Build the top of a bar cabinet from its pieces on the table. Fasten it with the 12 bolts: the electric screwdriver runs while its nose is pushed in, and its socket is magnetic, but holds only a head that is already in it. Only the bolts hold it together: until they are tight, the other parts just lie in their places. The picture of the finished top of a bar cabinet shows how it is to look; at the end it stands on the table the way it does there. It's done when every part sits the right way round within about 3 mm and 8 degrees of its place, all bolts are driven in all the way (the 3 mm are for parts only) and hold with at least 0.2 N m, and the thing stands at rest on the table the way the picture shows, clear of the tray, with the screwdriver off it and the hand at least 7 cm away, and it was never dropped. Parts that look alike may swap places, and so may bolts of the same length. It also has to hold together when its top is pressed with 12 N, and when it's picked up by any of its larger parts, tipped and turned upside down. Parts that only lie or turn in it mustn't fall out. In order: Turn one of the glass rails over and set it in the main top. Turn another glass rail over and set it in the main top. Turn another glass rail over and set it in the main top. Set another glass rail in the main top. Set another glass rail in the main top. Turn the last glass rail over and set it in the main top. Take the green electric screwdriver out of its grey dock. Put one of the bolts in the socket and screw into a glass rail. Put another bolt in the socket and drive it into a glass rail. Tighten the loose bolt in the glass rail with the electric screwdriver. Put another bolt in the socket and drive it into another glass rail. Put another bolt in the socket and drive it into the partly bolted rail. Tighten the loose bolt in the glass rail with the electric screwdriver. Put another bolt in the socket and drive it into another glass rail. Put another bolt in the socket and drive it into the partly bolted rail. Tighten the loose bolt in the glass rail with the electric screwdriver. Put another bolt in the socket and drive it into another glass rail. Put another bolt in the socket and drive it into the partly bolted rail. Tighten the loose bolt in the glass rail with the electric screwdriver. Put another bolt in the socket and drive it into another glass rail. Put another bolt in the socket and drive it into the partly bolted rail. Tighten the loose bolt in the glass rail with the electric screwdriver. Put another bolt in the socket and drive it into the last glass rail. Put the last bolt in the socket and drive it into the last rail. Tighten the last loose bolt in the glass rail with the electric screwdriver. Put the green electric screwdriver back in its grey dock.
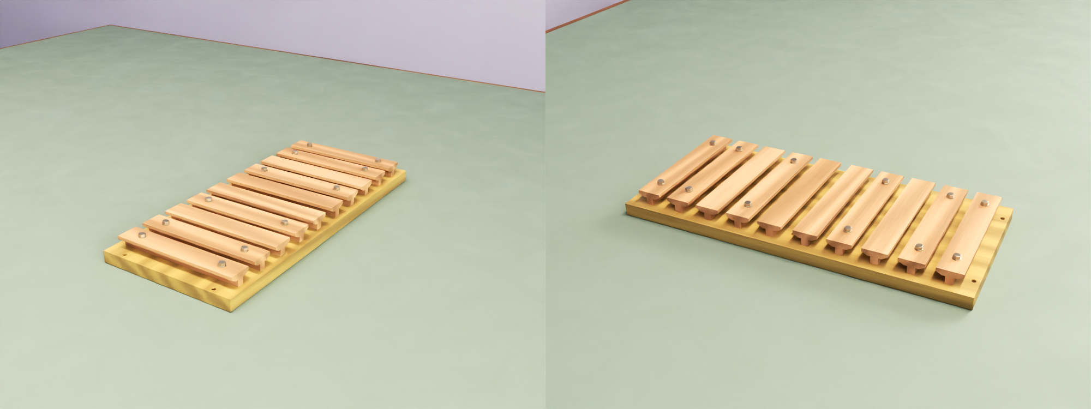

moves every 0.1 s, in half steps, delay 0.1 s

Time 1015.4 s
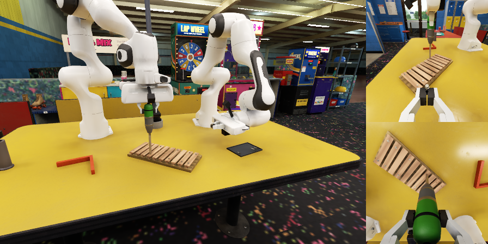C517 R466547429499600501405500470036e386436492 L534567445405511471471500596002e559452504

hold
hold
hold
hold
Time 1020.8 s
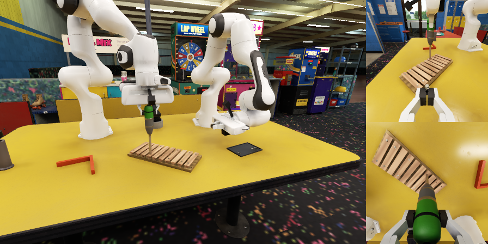C517 R467548429499600502405500470036e387436490 L534567445405511471471500596002e559452504

hold
hold
hold
hold
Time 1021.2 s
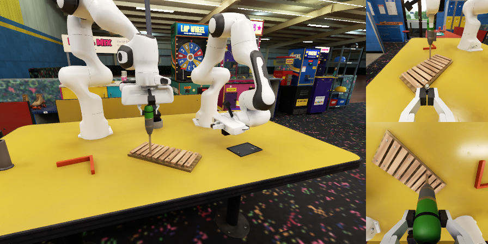C517 R467548429499600502405500470036e387436490 L534567445405511471471500596002e559452504

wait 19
R499506502
R499502502
R500496500
R503496490506500500500
R507500477514500502500
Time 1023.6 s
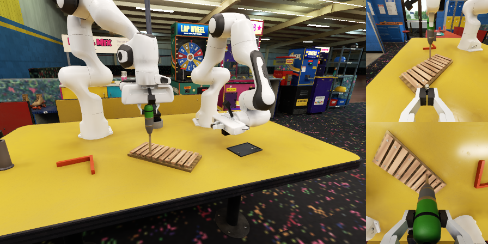C517 R467548429499600502405500470036e387436491 L534567445405511471471500596002e559452504

R511500464519500506500
R513500458521500507500
R515502452523500507500
R517504451527502506500
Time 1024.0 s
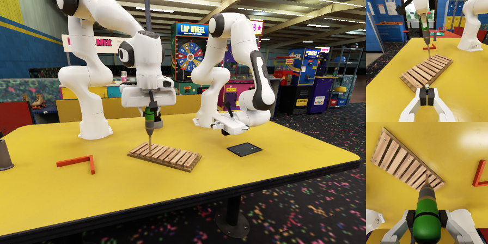C517 R469548421493598518405499469036e392438482 L534567445405511471471500596002e559452504

R518510449529502507500
R518514449529502507500
R514512454527500506500
R512504462526500504500
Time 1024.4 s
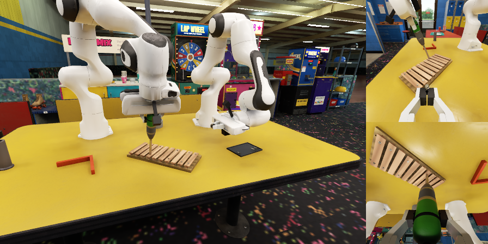C517 R472551411487591539405499470036e401446466 L534567445405511471471500596002e559452504

R519482481
R527458500500502500500
R547438523489500496500
R559436539483500495500
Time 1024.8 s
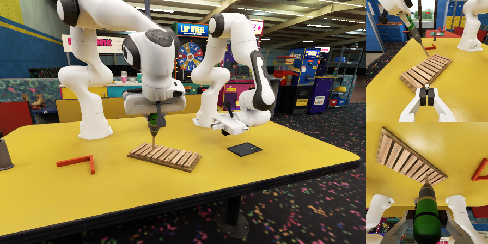C517 R477545408486588545405500470036e405451460 L534567445405511471471500596002e559452504

R568438550481500494500
R571436549479500493500
R571436547479498493500
R572436545479498493500
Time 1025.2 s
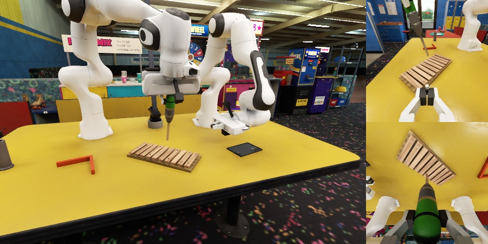C517 R493531419490595530405500470036e404445470 L534567445405511471471500596002e559452504

R574434546478500491500
R572430545478500491500
R571430547480500492500
R571438547479500493500
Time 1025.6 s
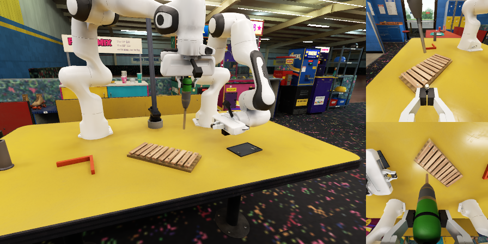C517 R509517429496599514405500470036e405444476 L534567445405511471471500596002e559452504

R576446546481500494500
R579452550483498493500
R580468552489498495500
R579486550
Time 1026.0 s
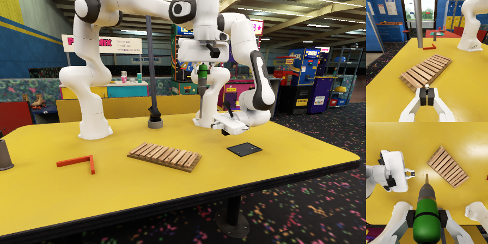C517 R523508438500600502405500469036e409445478 L534567445405511471471500596002e559452504

R560510537498500499500
R535522523
R514516509
R504506501
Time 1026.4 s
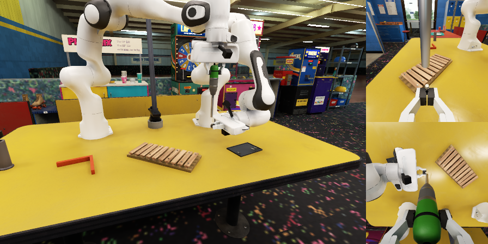C517 R534510445500600501405500470036e418450477 L534567445405511471471500596002e559452504

hold
hold
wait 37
L500500500500500500505
hold
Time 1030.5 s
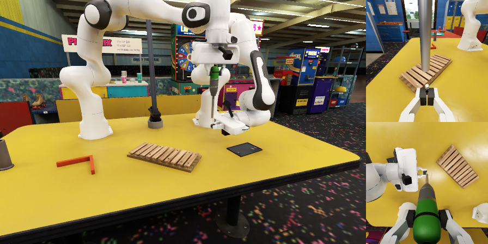C517 R534510445500600501405501469036e418450477 L534567445405511471471500596002e559452504

hold
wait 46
R499502502
R501510503
R503522503
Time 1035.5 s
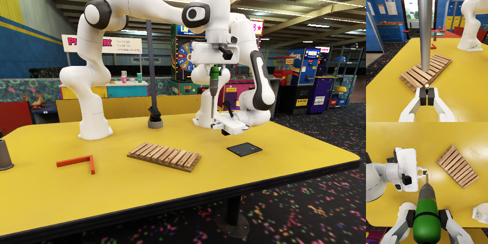C517 R534511445500600501405501469036e418450477 L534567445405511471471500596002e559452504

R505532506
R503532505
R503520505 L500498500
R499508502
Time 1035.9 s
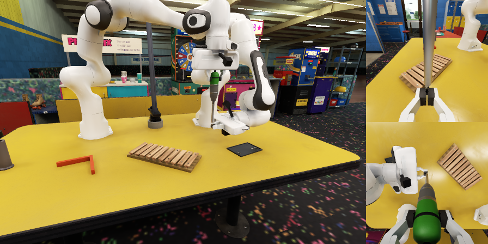C517 R534517446500600501405500469036e419451476 L534567445405511471471500596002e559452504

R499504502
hold
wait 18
R500500500
R501496498
